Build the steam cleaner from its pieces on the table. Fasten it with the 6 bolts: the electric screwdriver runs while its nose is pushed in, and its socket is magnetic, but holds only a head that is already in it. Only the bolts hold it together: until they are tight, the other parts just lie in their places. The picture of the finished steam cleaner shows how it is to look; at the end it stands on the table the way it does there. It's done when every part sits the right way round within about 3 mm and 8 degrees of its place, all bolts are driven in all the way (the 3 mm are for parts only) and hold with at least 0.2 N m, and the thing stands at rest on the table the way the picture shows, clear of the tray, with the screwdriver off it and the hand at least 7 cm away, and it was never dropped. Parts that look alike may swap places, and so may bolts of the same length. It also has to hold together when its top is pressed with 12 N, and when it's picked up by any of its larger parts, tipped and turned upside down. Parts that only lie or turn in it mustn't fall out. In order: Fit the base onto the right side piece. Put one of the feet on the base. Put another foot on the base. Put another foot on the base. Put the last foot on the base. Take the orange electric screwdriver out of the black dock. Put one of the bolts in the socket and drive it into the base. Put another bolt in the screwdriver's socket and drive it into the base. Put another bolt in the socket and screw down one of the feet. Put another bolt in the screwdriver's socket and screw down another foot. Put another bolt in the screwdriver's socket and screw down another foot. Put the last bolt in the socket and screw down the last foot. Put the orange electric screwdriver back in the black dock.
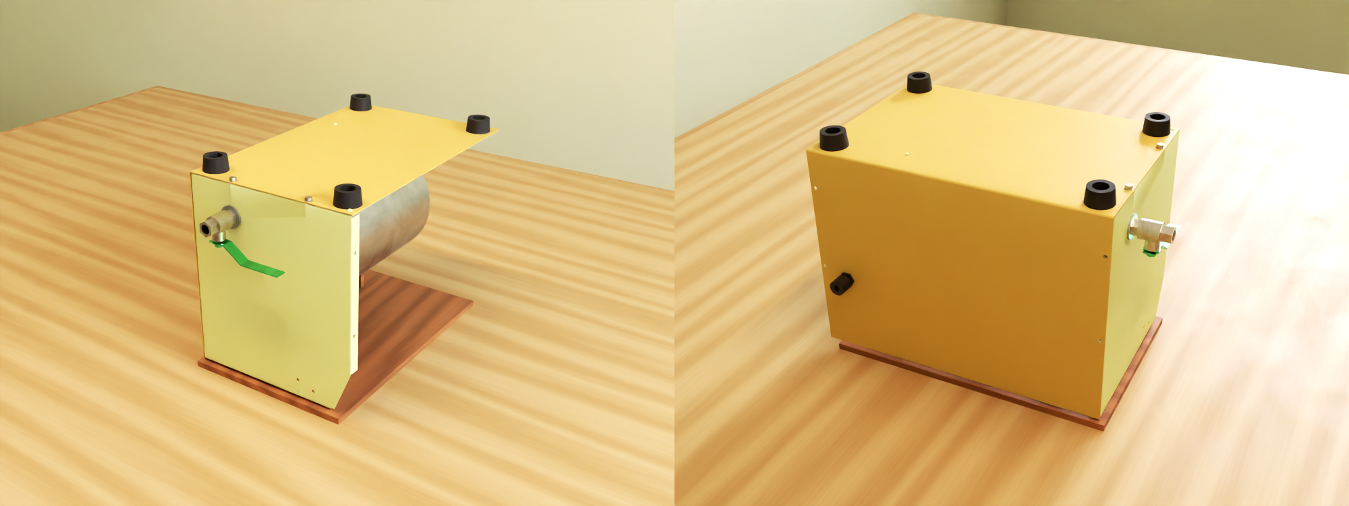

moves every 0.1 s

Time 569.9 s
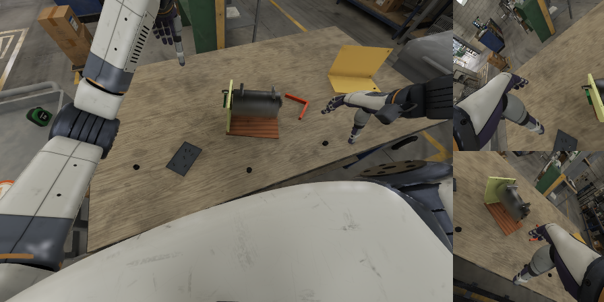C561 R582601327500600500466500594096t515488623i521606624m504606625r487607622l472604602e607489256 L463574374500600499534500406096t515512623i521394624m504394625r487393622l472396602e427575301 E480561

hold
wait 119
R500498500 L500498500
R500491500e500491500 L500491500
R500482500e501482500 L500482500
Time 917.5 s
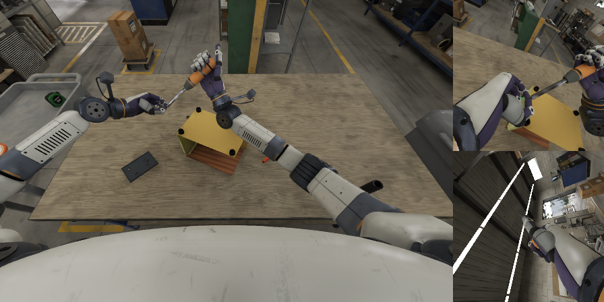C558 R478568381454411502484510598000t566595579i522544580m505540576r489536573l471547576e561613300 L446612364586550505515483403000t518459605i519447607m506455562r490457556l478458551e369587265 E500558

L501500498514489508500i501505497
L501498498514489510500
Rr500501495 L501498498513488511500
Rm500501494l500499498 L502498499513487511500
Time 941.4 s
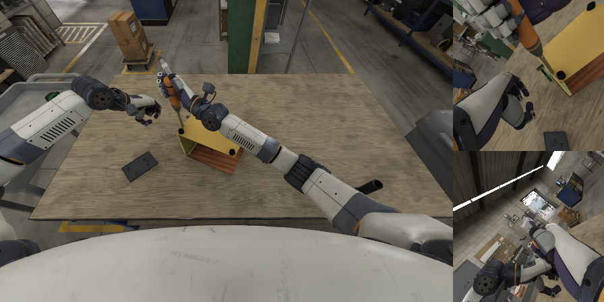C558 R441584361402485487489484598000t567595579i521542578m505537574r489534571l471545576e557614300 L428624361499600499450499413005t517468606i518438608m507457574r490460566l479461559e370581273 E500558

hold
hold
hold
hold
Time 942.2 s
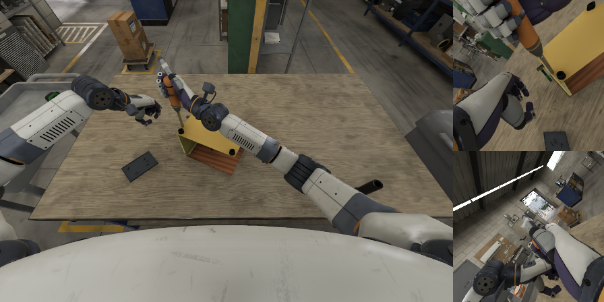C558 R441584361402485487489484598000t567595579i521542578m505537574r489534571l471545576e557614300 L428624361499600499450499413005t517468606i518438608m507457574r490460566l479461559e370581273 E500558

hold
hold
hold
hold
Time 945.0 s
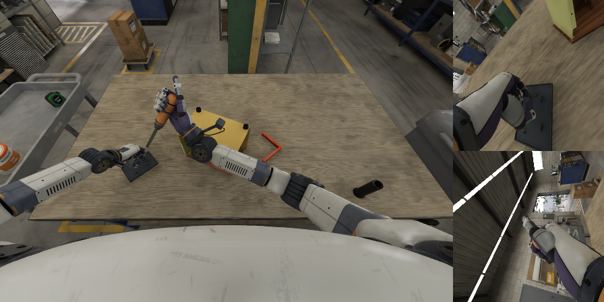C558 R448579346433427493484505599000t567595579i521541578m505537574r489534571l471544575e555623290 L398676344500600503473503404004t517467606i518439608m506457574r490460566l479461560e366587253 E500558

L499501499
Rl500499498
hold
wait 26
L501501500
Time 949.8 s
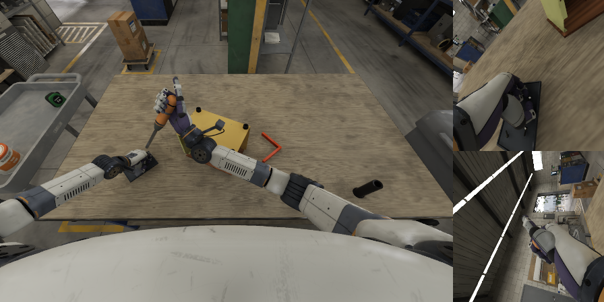C558 R447580346433426493484505599000t567595579i521541578m505537574r489534571l471544575e554623290 L402685343500600503473503404003t517466606i518439607m506457574r490460566l479461560e370594254 E500558

Lt501495498i501505498m500500497r500500497l501500497
Lt501494498i501505498
L500502499m500500497r500500497l501499497
Li500502500m500500497r500500497l501500497
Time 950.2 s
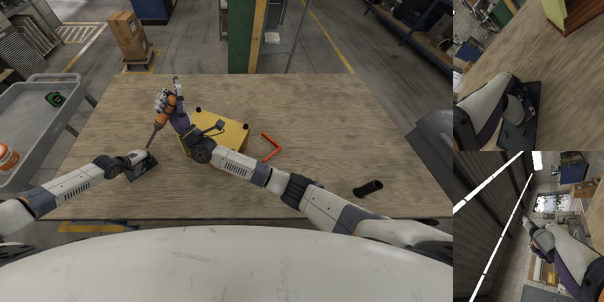C558 R448580346433426493484505599000t567595579i521541578m505537574r489534571l471544575e554623290 L402686343500600503473503404000t518460604i519444605m506457570r490460563l479461556e370594253 E500558

Lt500498500i500502500m500500497l500500498
L500502499m500500497r500500497l500500498
Lt500497500i500502500m500500497l500500498
Li500503500m500500497r500499497l500499498
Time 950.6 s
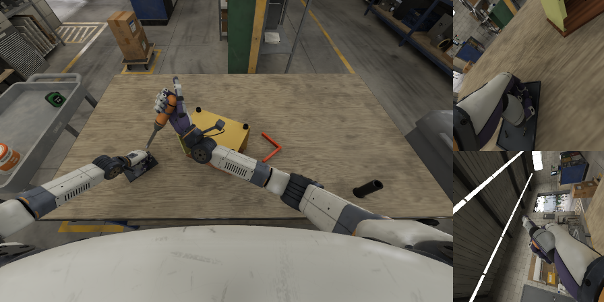C558 R448580346433426493484505599000t567595579i521541578m505537574r489534571l471544575e554623290 L402686343500600503473503404000t518460604i519445605m507457567r490460559l479461553e370594254 E500558

Lm500500497r500499497l500499498
Lt500497499
Li501504499m500499498r500499498l500499499
hold
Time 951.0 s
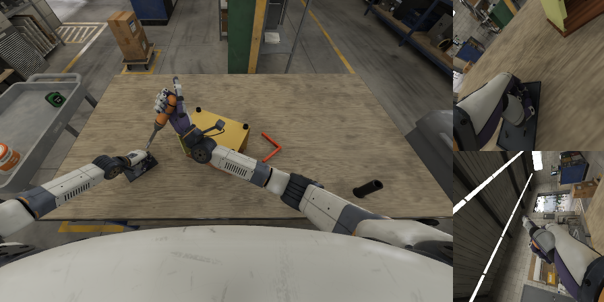C558 R448580346433426493484505599000t567595579i521541578m505537574r489534571l471544575e554623290 L402685343500600503473503404000t518460604i519446606m507456564r490459557l479459552e370594254 E500558

Lm500499499r499499499l500499499
Lt500496498m500499499r499499499
hold
hold
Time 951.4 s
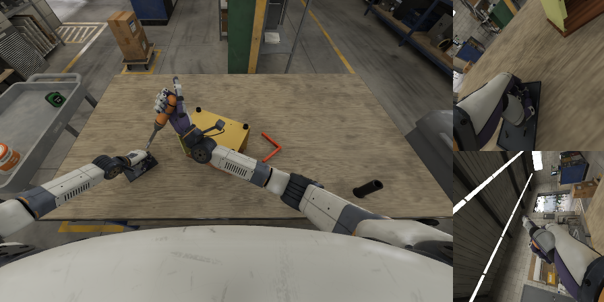C558 R448580346433426493484505599000t567595579i521541578m505537574r489534571l471544575e554623290 L402685343500600503473503404000t518459604i520446606m507455563r490458556l478458551e370594254 E500558

Lr500499500
Le502506496
hold
L500501499t500497499i500503499
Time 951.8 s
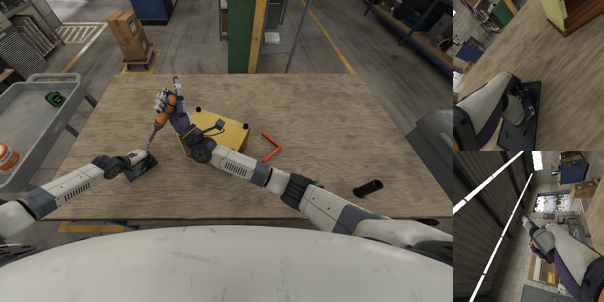C558 R448579346433426493484505599000t567595579i521541578m505537574r489534571l471544575e554623290 L402685343500600503473503404000t518459604i520446606m507455562r490457556l478458551e370595253 E500558

L501499499
L500496500
L500493500
L497488501
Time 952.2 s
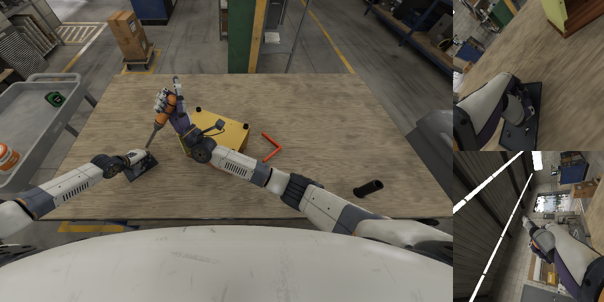C558 R448579346433426493484505599000t567595579i521541578m505537574r489534571l471544575e555623290 L402683343500600503473503404000t518459605i519446606m507455562r490457556l478458551e370595252 E500558

L494484501t500497499
L489479503
L488478503
L492485502
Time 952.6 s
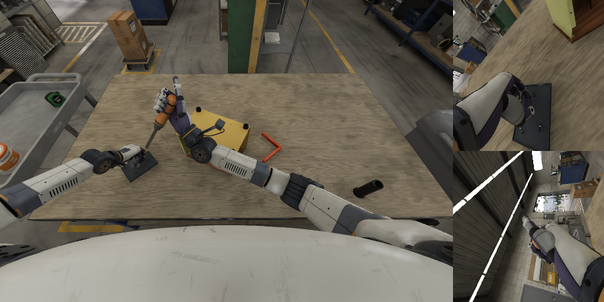C558 R448579346433426493484505599000t567595579i521541578m505537574r489534571l471544575e554623290 L398676344500600503473503404000t518459605i519446607m507455562r490457556l478458551e367589252 E500558

hold
L500499500
hold
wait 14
Li501504498
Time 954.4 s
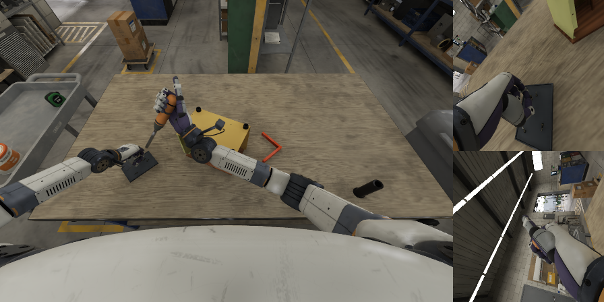C558 R448579346433426493484505599000t567595579i521541578m505537574r489534571l471544575e554623290 L398675344500600503473503404000t518459605i519446607m507455562r490457556l478458551e366587252 E500558

hold
hold
hold
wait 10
L501501500
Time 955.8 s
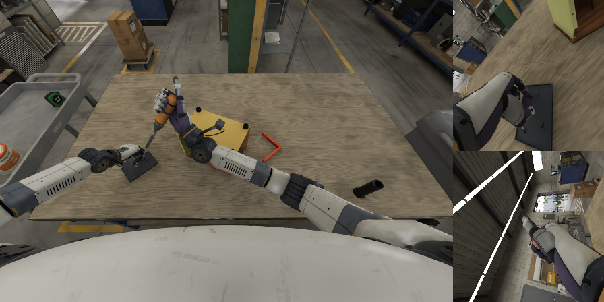C558 R448579346433426493484505599000t567595579i521541578m505537574r489534571l471544575e554623290 L398675344500600503473503404000t518459605i519446607m507455562r490457556l478458551e366587252 E500558

L505507498
L509514497
L511518497
L510519497t501497499
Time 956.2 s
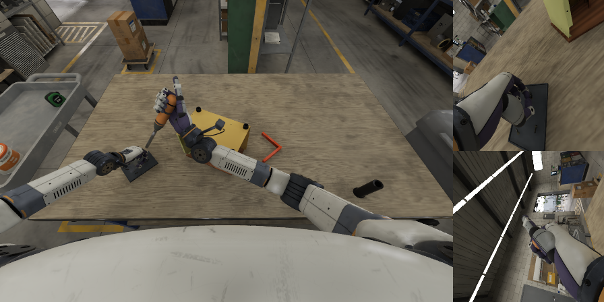C558 R448579346433426493484505599000t567595579i521541578m505537574r489534571l471544575e554623290 L401679343500600503473503404000t518459605i519446607m507455562r490457556l478458551e368591252 E500558

L506516498
L503512499
L501506500
hold
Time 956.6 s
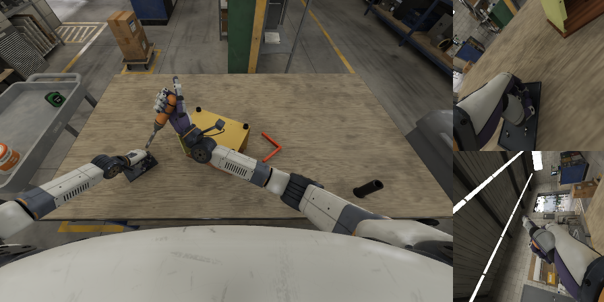C558 R448579346433426493484505599000t567595579i521541578m505537574r489534571l471544575e554623290 L402684343500600503473503404000t519459605i519446607m507455562r490457556l478458551e370595252 E500558

hold
hold
hold
hold
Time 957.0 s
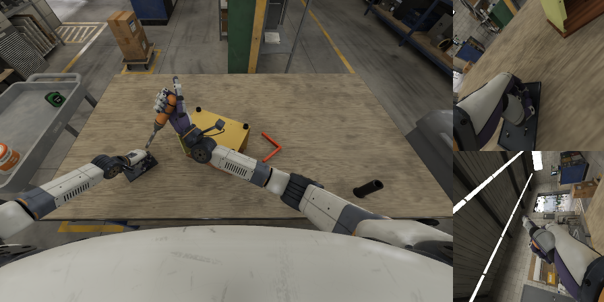C558 R448579346433426493484505599000t567595579i521541578m505537574r489534571l471544575e554623290 L402684343500600503473503404000t519459605i519446607m507455562r490457556l478458551e370595252 E500558

Lt500498499i500502499
Lt500499500i500501500
Lt500502500i500498500
Lt500504500i500496500
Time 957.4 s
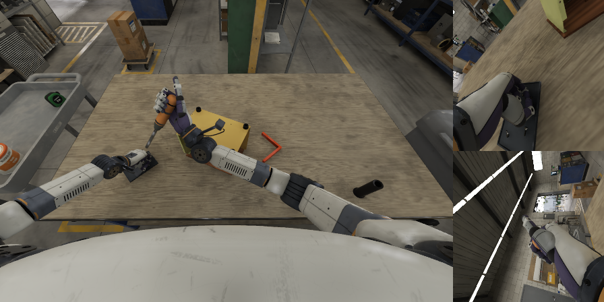C558 R448579346433426493484505599000t567595579i521541578m505537574r489534571l471544575e554623290 L402684343500600503473503404000t518459606i519446607m507455562r490457556l478458551e370595252 E500558

Lt500505501i500495500
Lt499505500i499496500m500501505r500500503l500501501
Lt499504501i499497501m500501506r500500504l500502505
Lm500500506r500501504l500501504
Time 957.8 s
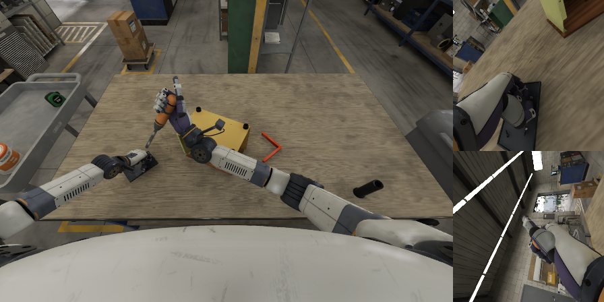C558 R448579346433426493484505599000t567595579i521541578m505537574r489534571l471544575e554623290 L402685343500600503473503404002t518465606i519440607m507456567r490457558l478460552e370595252 E500558

Lm500500506r500502506l500500504
Lm500501505r500503504l501501504
Lm500501504r500502503l501501504
Lr500500502
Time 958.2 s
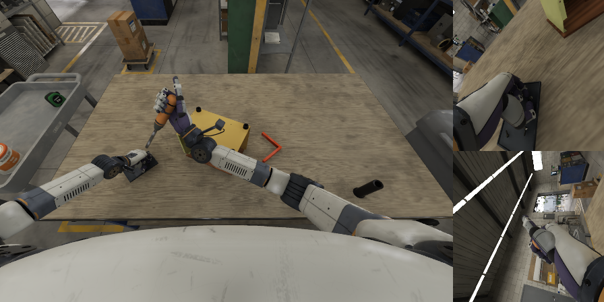C558 R448579346433426493484505599000t567595579i521541578m505537574r489534571l471544575e554623290 L402685343500600503473503404003t518466607i518439608m507457573r490460564l479461558e370595252 E500558

Lr500500502
hold
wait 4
L499496500
L496487500
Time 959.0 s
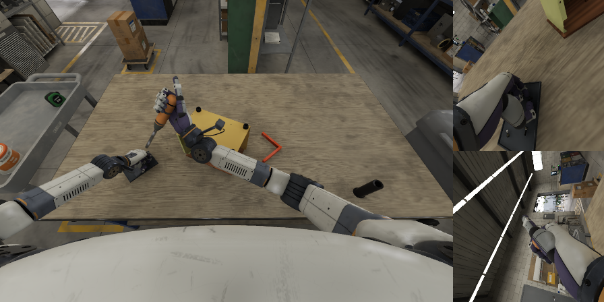C558 R448579346433426493484505599000t567595579i521541578m505537574r489534571l471544575e554623290 L402684343500600503473503404004t518467607i518439608m507457574r490460566l479461559e370595252 E500558

L494479501
L492476502
L492478502
L492482502
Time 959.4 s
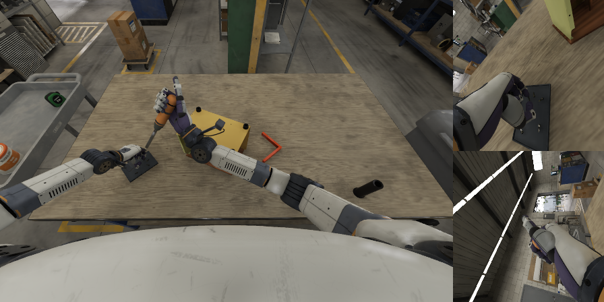C558 R448579346433426493484505599000t567595579i521541578m505537574r489534571l471544575e554623290 L399675344500600503473503404004t518467607i518439608m507457574r490460566l479461559e367589252 E500558

L495488501
L497494500
hold
hold
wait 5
